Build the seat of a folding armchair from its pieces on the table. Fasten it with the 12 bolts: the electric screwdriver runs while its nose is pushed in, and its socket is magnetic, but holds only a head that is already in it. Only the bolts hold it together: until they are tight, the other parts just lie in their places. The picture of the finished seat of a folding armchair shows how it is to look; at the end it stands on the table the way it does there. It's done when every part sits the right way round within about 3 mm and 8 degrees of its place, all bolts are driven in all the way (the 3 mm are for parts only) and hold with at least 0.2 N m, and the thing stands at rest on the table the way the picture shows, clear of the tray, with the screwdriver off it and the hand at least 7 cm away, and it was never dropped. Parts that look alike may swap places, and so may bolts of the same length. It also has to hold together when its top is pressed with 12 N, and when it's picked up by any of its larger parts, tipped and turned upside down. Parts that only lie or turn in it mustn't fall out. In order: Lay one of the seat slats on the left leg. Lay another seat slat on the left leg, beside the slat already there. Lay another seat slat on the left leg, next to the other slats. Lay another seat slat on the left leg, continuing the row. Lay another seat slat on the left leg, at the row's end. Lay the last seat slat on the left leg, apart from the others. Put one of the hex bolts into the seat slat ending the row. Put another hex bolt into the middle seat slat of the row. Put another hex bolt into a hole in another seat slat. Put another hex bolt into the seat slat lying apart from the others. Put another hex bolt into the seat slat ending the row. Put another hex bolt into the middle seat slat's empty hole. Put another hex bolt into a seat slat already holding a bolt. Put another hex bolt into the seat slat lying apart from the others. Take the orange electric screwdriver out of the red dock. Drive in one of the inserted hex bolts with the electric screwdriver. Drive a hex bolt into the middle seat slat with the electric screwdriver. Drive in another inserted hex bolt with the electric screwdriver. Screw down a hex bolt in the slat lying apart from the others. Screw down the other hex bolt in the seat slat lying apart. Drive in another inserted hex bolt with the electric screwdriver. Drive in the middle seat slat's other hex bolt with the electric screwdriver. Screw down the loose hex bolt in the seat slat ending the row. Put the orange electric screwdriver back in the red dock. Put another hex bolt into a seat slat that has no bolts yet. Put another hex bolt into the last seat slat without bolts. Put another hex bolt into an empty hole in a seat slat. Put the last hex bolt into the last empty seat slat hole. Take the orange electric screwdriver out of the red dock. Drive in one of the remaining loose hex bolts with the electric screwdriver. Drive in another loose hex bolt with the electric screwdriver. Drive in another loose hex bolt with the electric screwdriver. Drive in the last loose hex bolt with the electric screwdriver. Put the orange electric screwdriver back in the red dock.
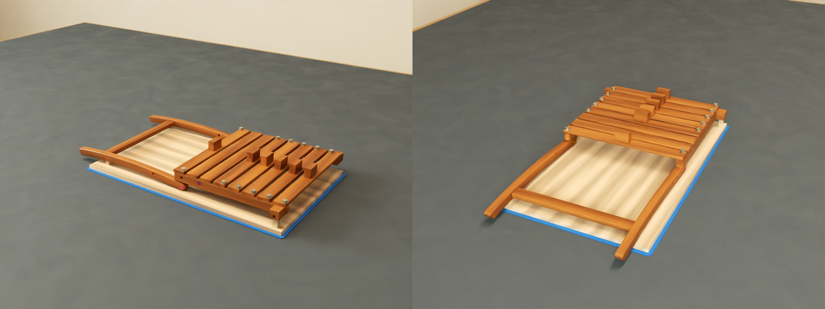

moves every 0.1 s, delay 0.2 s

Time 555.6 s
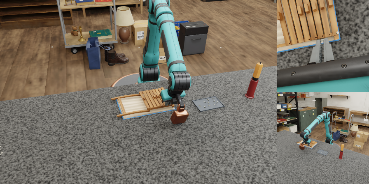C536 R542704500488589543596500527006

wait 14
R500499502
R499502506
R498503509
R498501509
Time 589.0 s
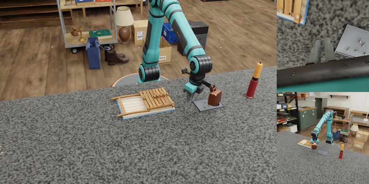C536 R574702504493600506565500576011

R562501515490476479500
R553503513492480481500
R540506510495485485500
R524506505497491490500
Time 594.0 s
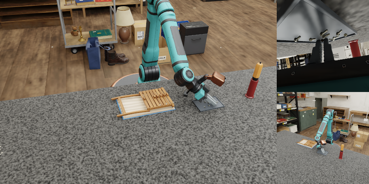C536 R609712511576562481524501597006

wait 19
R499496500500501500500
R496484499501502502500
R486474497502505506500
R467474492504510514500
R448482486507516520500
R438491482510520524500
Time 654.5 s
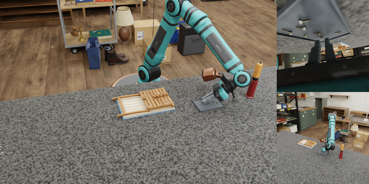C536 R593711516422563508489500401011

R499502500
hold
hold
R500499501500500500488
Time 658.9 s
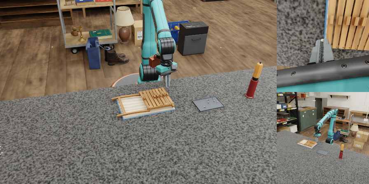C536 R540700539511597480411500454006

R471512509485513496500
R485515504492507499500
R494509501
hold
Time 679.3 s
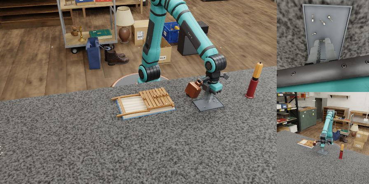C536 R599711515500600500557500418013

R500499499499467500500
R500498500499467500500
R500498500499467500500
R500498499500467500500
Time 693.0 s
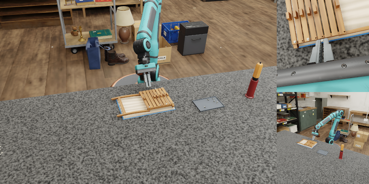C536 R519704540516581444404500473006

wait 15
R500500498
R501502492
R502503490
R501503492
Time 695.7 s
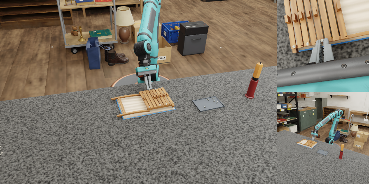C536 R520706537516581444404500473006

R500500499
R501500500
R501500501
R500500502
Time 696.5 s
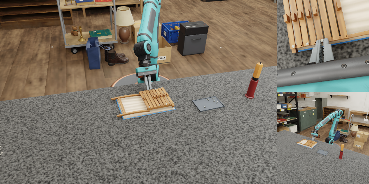C536 R520707537516581444404500472006

hold
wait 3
R500500501
hold
R499500501
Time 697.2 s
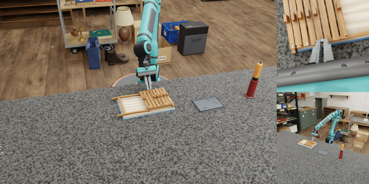C536 R520707537516581444404500473006

R499500501
R499500500
R500500500
hold
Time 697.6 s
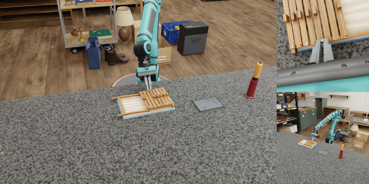C536 R520707537516581444404500472006

R501501501
R500501501
R499501501
R499500501
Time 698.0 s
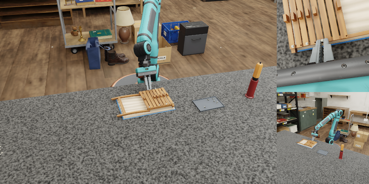C536 R520707537516581444404500473006

hold
R500500500
hold
hold
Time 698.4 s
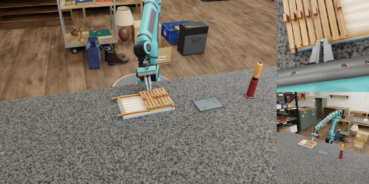C536 R520707537516581443404500473006

hold
hold
hold
hold
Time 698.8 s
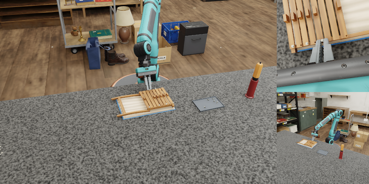C536 R520707537516581444404500473006

hold
hold
hold
hold
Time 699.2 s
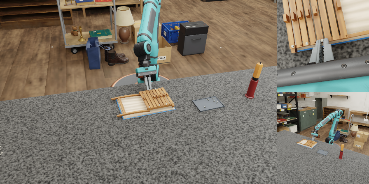C536 R520707537516581444404500473006

hold
hold
hold
hold
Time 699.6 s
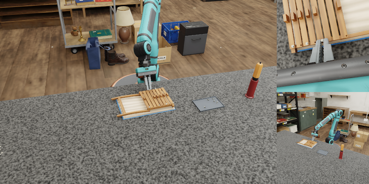C536 R520707537516581444404500473006

hold
hold
hold
hold
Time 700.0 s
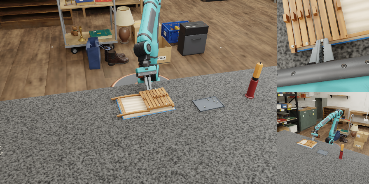C536 R520707537516581444404500473006

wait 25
R500499501500500500514
R500499501500500500505
hold
R499498501
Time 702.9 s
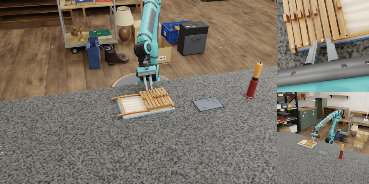C536 R520707537516581444404500473018

R499496502
R502488504501499500500
R508479506503498501500
R524479504508494503500
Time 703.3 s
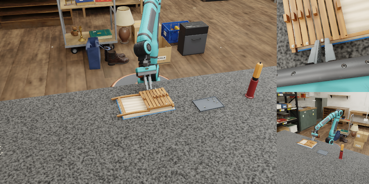C536 R520707538516581444404500473011

R541486498513490505500
R554494493516488506500
R558498490517487507500
R559499490517486507500
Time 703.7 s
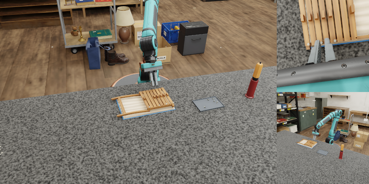C536 R533700538516589458407499463011

R560500488518486508500
R560500488517486509500
R560501489517486510500
R558502489516486510500
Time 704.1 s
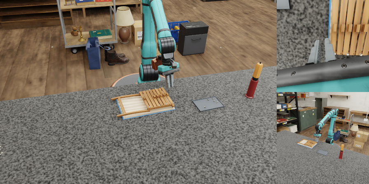C536 R555700533510598481415499448011

R557504488516486511500
R557505487515486511500
R557505487514486512500
R556505487514487513500
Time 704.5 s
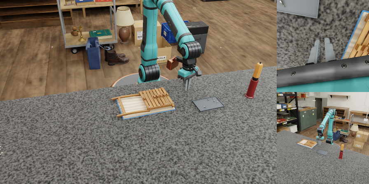C536 R576701528497600502426499433011

R556505488513487514500
R548507489511489512500
R537508491508491509500
R521507495505494505500
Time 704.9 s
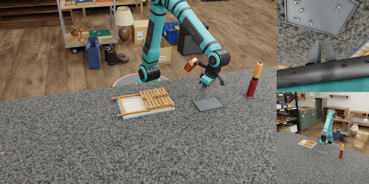C536 R594703523480597515437499423011

R509504498
R502500500
hold
hold
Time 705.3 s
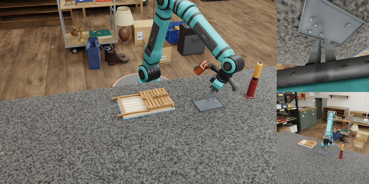C536 R602706521472594519442500418011

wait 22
R499502502
R499506502
R498508503
R498508502
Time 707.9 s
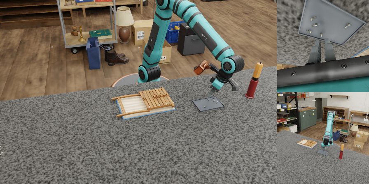C536 R602706521472594520442500419011

R497507502
R497508502
R498508502
R498507502
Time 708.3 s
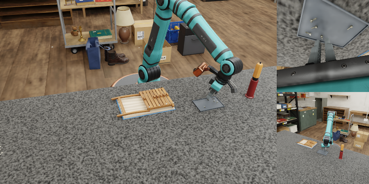C536 R601710522472594519442500419011

R499506501
R499504501
R499503501
R500501501
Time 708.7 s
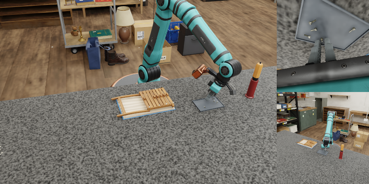C536 R601713522472594520442500418011

hold
R500500501500499500489
hold
hold
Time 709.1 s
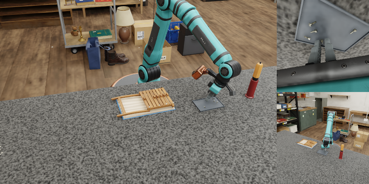C536 R601714522472594519442500418011

hold
hold
hold
hold
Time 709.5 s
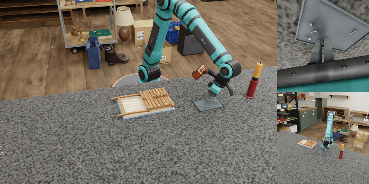C536 R601714523472594519443500418006

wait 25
R499498500500499500500
R498493499500495500500
R496489497500489500500
R493491496500482500500
R490496494499476501500
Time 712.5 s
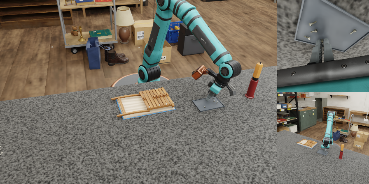C536 R600712522471594518446500416006

R489499492499473501500
R490500492499473501500
R492504494499479500500
R495507497499486500500
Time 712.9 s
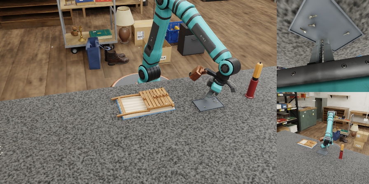C536 R598711520467594510470500405006

R497506499
hold
hold
R499499501500500500514
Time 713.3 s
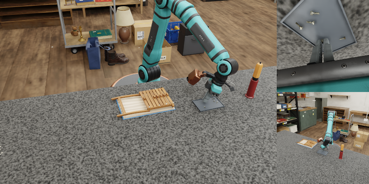C536 R595714518466594503491500400006

R499499501500500500506
hold
hold
R500499500
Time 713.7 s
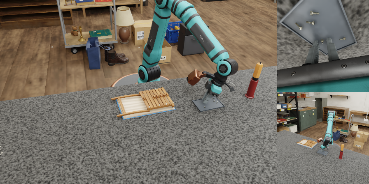C536 R595714518466594503491500400018

R500497500
R500494501
R500487501
R501482501500502500500
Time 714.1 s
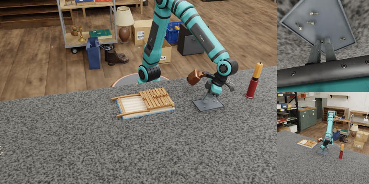C536 R595713518466594503491500400012

R502480501500504500500
R502483501500505500500
R501489501500504500500
hold
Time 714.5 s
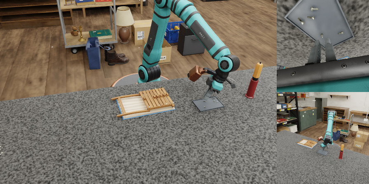C536 R596706518466594504487499401012

hold
hold
R500499500
hold
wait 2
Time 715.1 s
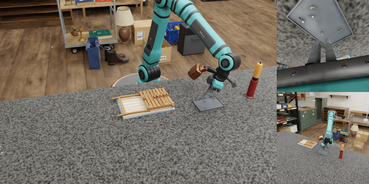C536 R596706518466594505485500401012

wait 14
R499500501500500501500
R499502501501501508500
R499505501503503515500
R500507501504504520500
R499506501504504521500
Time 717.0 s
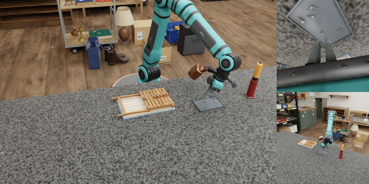C536 R596706518460592506484500401012

R498506501504503521500
R498506501504503521500
R499507501505504521500
R499506501504504519500
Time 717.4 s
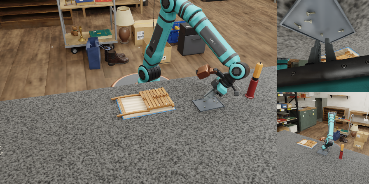C536 R596709518441580512480500402012

R499505500503502513500
R499504500
R499503501
R500502501
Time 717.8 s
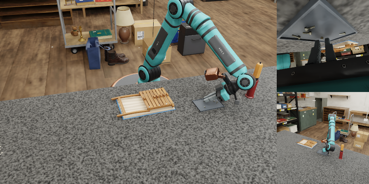C536 R596711518424562519476500403012

hold
hold
R499499500500500500488
hold
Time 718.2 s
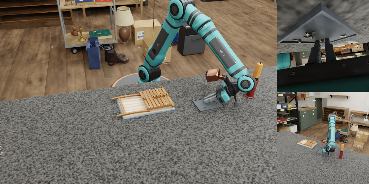C536 R596712518423561519476500403012

hold
hold
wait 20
R498492501500501499500
R497480502500501498500
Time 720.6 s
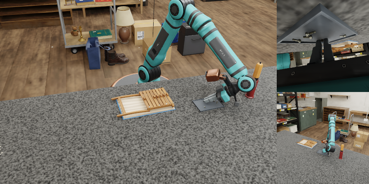C536 R596712518423561519476500403006

R487471504498504494500
R472471508496509488500
R457477511494514483500
R450483512493517480500
